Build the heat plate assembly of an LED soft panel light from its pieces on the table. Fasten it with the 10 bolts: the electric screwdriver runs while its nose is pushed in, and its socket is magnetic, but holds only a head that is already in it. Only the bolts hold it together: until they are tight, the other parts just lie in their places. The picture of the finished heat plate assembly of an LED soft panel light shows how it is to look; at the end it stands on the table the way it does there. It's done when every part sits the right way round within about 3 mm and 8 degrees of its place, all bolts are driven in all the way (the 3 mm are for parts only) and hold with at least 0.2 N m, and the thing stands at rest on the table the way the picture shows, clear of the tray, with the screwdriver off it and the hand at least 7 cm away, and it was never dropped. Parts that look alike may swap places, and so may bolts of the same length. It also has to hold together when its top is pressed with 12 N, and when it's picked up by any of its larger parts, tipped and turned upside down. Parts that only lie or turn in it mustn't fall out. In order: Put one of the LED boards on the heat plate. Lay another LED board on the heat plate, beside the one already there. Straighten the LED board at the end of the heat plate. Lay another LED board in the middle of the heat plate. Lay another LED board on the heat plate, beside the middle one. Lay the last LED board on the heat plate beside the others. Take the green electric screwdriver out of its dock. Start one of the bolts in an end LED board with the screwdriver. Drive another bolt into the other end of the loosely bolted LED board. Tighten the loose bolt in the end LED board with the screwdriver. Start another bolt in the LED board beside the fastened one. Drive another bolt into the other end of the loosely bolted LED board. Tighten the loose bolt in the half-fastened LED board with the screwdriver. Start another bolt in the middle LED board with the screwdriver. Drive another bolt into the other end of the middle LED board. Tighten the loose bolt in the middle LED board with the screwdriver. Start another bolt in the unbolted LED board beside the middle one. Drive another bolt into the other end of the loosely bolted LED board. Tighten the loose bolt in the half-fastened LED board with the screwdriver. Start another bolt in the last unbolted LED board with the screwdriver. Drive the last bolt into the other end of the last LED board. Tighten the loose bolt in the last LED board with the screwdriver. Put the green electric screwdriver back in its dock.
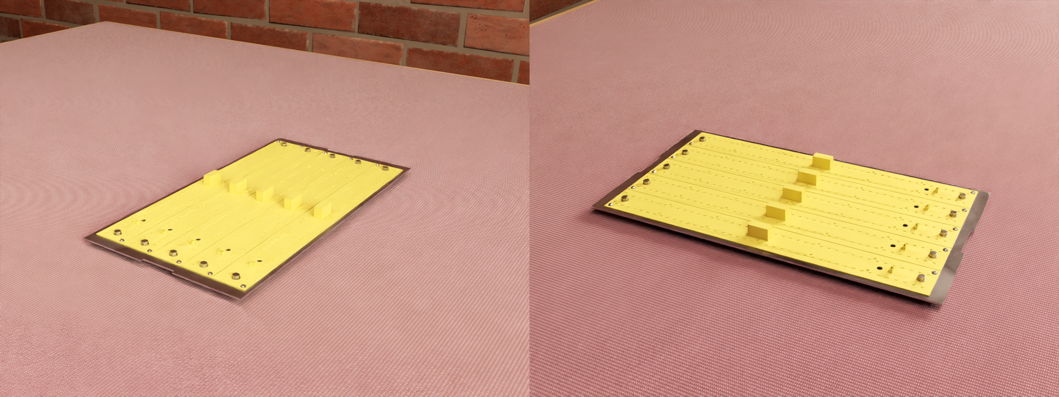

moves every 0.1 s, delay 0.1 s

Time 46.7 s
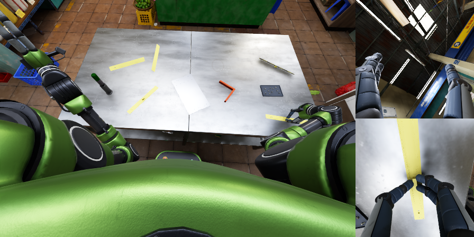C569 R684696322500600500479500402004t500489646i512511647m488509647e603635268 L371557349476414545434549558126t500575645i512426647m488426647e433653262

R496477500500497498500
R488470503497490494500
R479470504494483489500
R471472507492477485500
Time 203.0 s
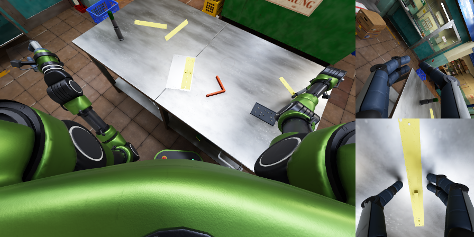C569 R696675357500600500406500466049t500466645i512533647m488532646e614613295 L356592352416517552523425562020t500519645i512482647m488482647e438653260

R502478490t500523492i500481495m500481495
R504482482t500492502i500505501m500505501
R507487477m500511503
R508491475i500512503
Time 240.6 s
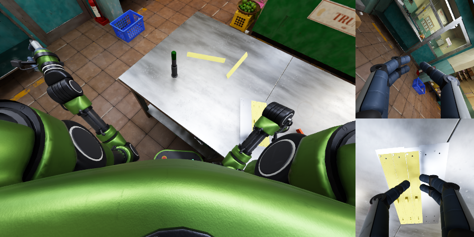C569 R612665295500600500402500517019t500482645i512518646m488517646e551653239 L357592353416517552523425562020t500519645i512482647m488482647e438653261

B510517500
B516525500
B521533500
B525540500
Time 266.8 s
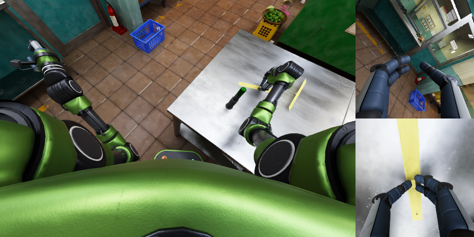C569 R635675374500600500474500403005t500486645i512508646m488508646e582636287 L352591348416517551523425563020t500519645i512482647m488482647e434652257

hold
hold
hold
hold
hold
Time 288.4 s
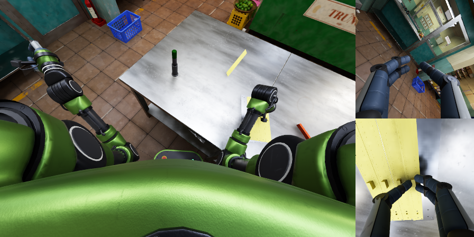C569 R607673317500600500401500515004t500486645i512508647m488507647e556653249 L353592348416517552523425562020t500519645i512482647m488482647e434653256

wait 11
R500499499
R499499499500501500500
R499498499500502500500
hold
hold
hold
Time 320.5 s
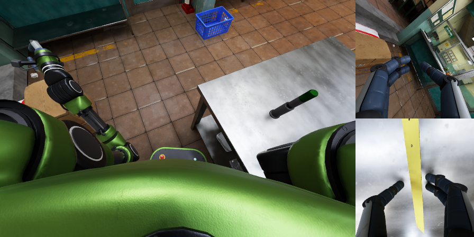C568 R722634272500600500463500593044t500469645i512530647m488530647e635603267 L356591353416517552523425562020t500519645i512482647m488482647e437651262

hold
Rt500503500i500497500m500496500
Rt500505500i500495500m500495500
Rt500508500i500492500m500492500
Rt500512500i500488500m500489500
Rt500507499i500495499m500494499
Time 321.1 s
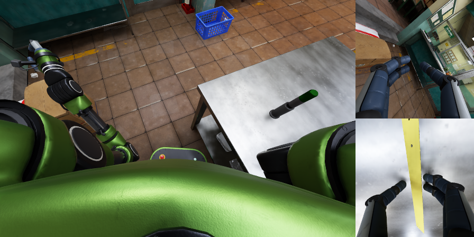C568 R722634272500600500463500593031t500475645i512524647m488523647e635603267 L356591353416517552523425562020t500519645i512482647m488482647e437651262

Rt500518493i500486495m500485495
Rt500527486i500477491m500477490
Rt500527485i500477490m500477490
Rt500515492i500485494m500485494
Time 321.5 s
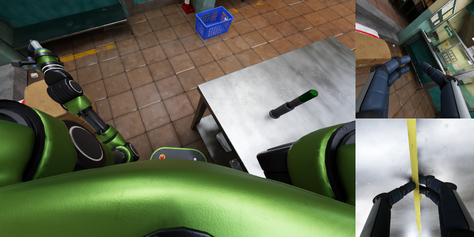C568 R722634272500600500463500593000t500495638i512508642m488507642e635603267 L356591353416517552523425562020t500519645i512482647m488482647e437651262

Rt500508497i500491497m500490497
Rt500503500i500495499m500495499
R499498498t500502500i500497499m500496499
R500498498t500503500i500496499m500496499
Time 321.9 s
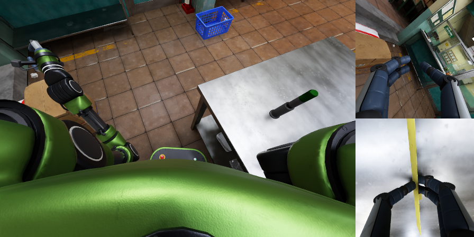C568 R722634272500600500463500593000t500494640i512508643m488507643e635603267 L356591353416517552523425562020t500519645i512482647m488482647e437651262

R500496497t500503500i500497499
R500495497t500502500m500496499
R500494497t500501501i500498500m500497500
R501493496t500499502i500500501m500499501
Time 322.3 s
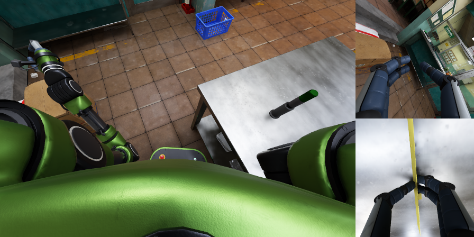C568 R722633271500600500463500593000t500494641i512508644m488507644e635602267 L356591353416517552523425562020t500519645i512482647m488482647e437651262

R501494495t500497502i500501501m500500501
R501497494
R501500494t500498501i500500501
R501501494t500496501i500503501m500504500
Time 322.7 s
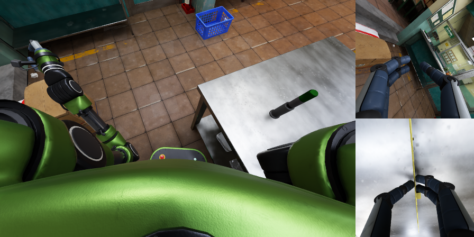C568 R722632270500600500463500593000t500491643i512509645m488508646e636602266 L356591353416517552523425562020t500519645i512482647m488482647e437651262

R501502494
R502503493t500495502i500504501m500505501
R502503492
R499498500
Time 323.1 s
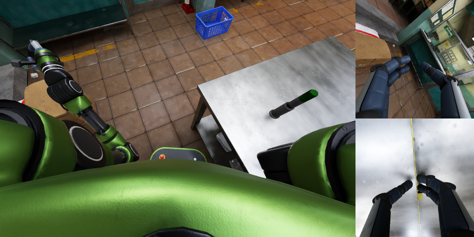C568 R723633268500600500463500593009t500486645i512512646m488512646e636602265 L356591353416517552523425562020t500519645i512482647m488482647e437651262

hold
hold
R498498501
Rm500501500
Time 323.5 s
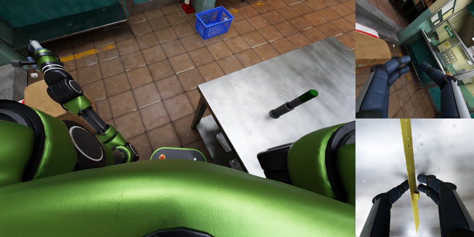C568 R723633269500600500463500593011t500485646i512513647m488513646e636602265 L356591353416517552523425562020t500519645i512482647m488482647e437651262

hold
hold
R500500496
R502503492t500498500i500502500m500502500
R502504490t500494500i500507500m500506500
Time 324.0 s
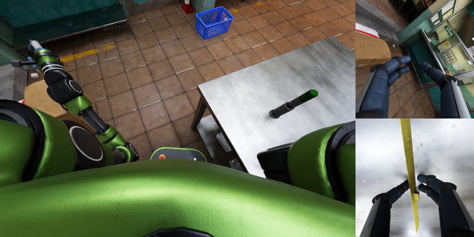C568 R723633269500600500463500593011t500485646i512513647m488514646e636602265 L356591353416517552523425562020t500519645i512482647m488482647e437651262

R502502492t500499500i500502500m500501500
R501500495t500492500i500508500m500508500
Rt500490500i500510500m500510500
Rt500491500i500509500
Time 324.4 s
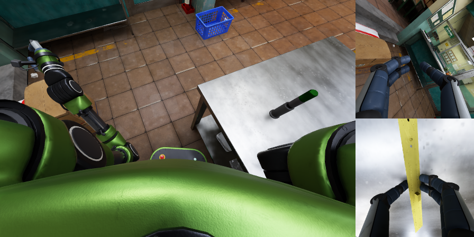C568 R724634266500600500463500593020t500481646i512518647m488518646e636602264 L356591353416517552523425562020t500519645i512482647m488482647e437651262

hold
hold
Rt500499500i500501500m500501500
Rt500494500i500506500m500506500
hold
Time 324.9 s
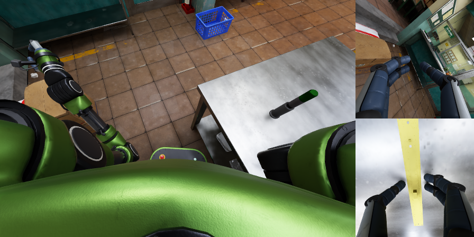C568 R724634266500600500463500593038t500472646i512527647m488527646e637602264 L356591353416517552523425562020t500519645i512482647m488482647e437651262

hold
hold
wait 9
R499498499t500503500i500497500m500497500
R498491499t500506498i500495499m500496499
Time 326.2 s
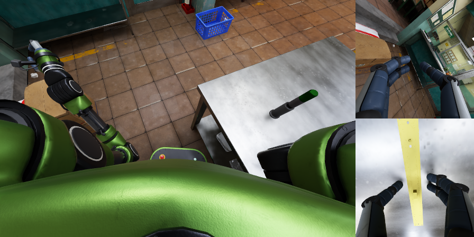C568 R724634266500600500463500593049t500466646i512533647m488533646e637602264 L356591353416517552523425562020t500519645i512482647m488482647e437651262

R497482499t500516496i500488498m500489498
R491478497t500500501i500499500m500499500
R483480494t500495502i500503501m500502501
R476485491t500493502
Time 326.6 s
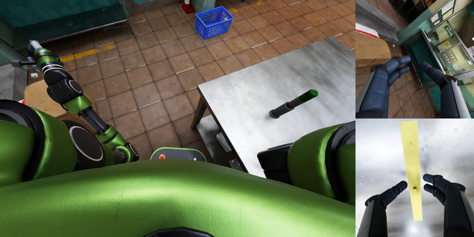C568 R723629265500600500463500593035t500474645i512526646m488527646e637601264 L356591353416517552523425562020t500519645i512482647m488482647e437651262

R473489490t500497500
R475493491
R479496492
R486498494
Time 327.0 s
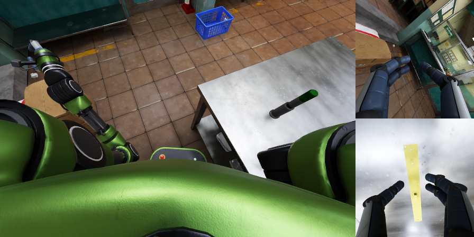C568 R714625263500600500463500593043t500469646i512530647m488530646e633608263 L356591353416517552523425562020t500519645i512482647m488482647e437651262

hold
R497499498
hold
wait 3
R499499499
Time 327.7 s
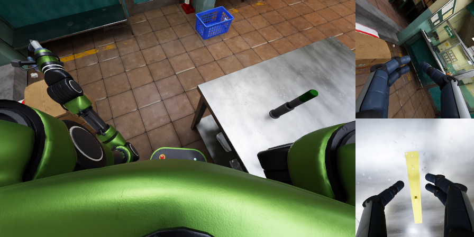C568 R712625261500600500463500593044t500469645i512530647m488530646e631611262 L356591353416517552523425562020t500519645i512482647m488482647e437651262

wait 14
Rt500501500i500499500m500499500
R504499501t500509500i500491500m500491500
R513500505t500512500i500488500m500488500
R522502508t500512500i500488500m500488500
R529503510t500505499i500496499m500497499
R531504510t500515494i500488496m500488496
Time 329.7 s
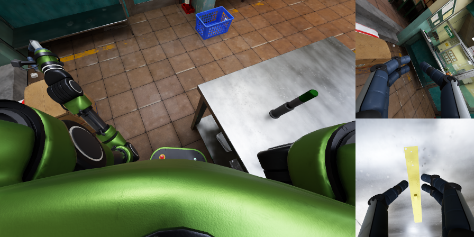C568 R716626263500600500463500593022t500480646i512519647m488519647e634607263 L356591353416517552523425562020t500519645i512482647m488482647e437651262

R531504509t500525488i500480492m500480492
R529506508t500528484i500476490m500477490
R526508507t500518490m500484493
R519511506t500484508i500511505m500510505
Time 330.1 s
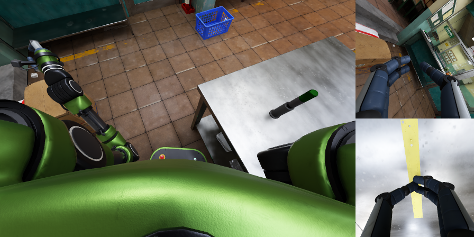C568 R726628266499600500463500593000t500500637i512504641m488504641e639596265 L356591353416517552523425562020t500519645i512482647m488482647e437651262

R510514503t500483509
R504512501m500510504
R500507500m500505502
Rt500498501
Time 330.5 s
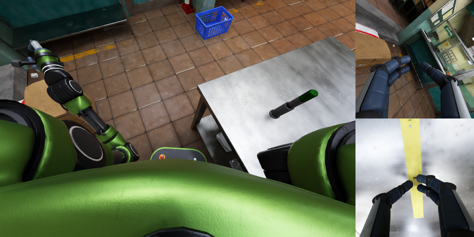C568 R731632268499600500463500593007t500488644i512512646m488512645e642589265 L356591353416517552523425562020t500519645i512482647m488482647e437651262

hold
hold
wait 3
R499500499
R499501500
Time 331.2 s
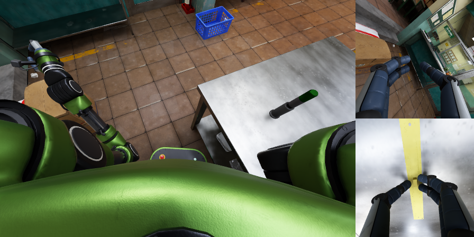C568 R731633268500600500463500593013t500484645i512515646m488514647e642590265 L356591353416517552523425562020t500519645i512482647m488482647e437651262

R500501500
R500501500
R500501500
R499502500
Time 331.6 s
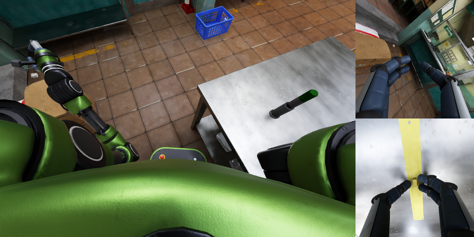C568 R732634268500600500463500593013t500484645i512515646m488514647e642589265 L356591353416517552523425562020t500519645i512482647m488482647e437651262

hold
R498502499
R498503499
R499499499
hold
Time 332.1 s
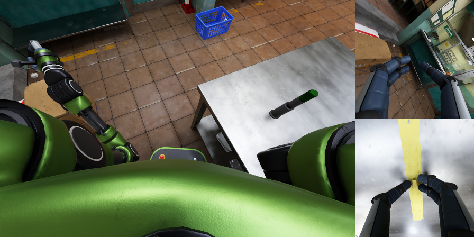C568 R732634268500600500463500593013t500484645i512514646m488514646e642590266 L356591353416517552523425562020t500519645i512482647m488482647e437651262

hold
Rm500502501
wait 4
R498499499500501499500
Rt500504500i500496500m500497500
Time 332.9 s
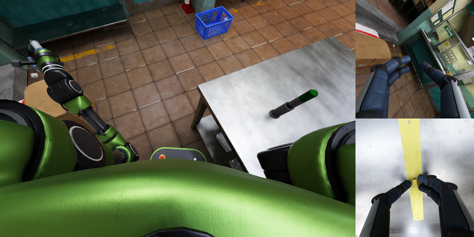C568 R732634268500600500463500593013t500484645i512515646m488514647e642589266 L356591353416517552523425562020t500519645i512482647m488482647e437651262

R499499500t500505500m500495500
Rt500505500i500495500m500495500
Rt500499500i500495500m500495500
Rt500502499i500499500m500499499
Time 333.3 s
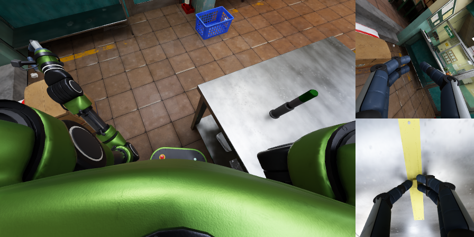C568 R732634268501600500464500593008t500486646i512512646m488512647e642590266 L356591353416517552523425562020t500519645i512482647m488482647e437651262

Rt500504498i500499499m500498499
hold
hold
hold
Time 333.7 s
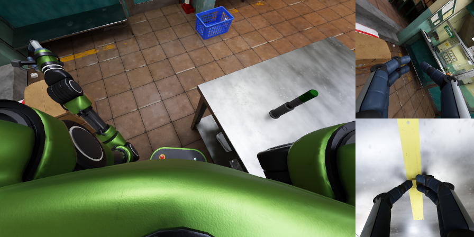C568 R732634268501600500464500593006t500487645i512510646m488510647e642590266 L356591353416517552523425562020t500519645i512482647m488482647e437651262

Rt500502500
hold
hold
R499499499
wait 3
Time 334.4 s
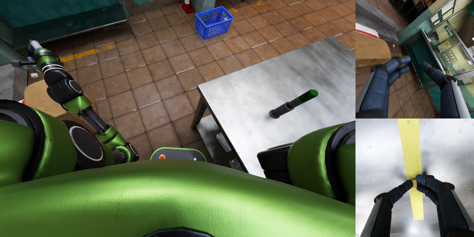C568 R732634268501600500464500593005t500488645i512511646m488510647e641590266 L356591353416517552523425562020t500519645i512482647m488482647e437651262

hold
hold
hold
hold
hold
Rm500498499
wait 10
R499495499
R498486499
R497477498
R497471498
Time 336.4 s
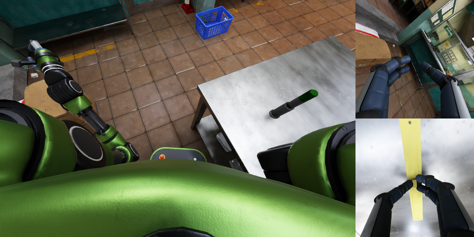C568 R732632268501600500464500593005t500488645i512511646m488510646e641590266 L356591353416517552523425562020t500519645i512482647m488482647e437651262

R497474498
R499483499
R499492499
hold
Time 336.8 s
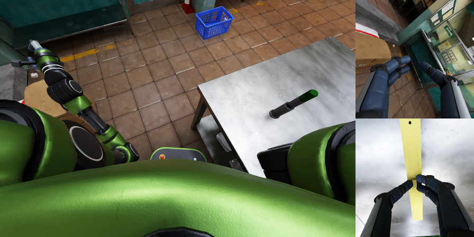C568 R731625268501600500464500593005t500488645i512511646m488510646e642588266 L356591353416517552523425562020t500519645i512482647m488482647e437651262

hold
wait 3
B499500500
B496498500
B492496500
